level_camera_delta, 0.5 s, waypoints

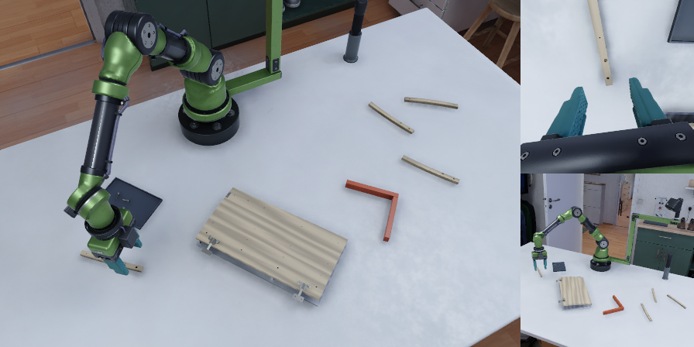R -290 898 433, 8 100 -3, 27 0 96, 57. Camera 967, 0 81 59, 100 0 0

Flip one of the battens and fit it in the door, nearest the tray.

R514551497500499500462
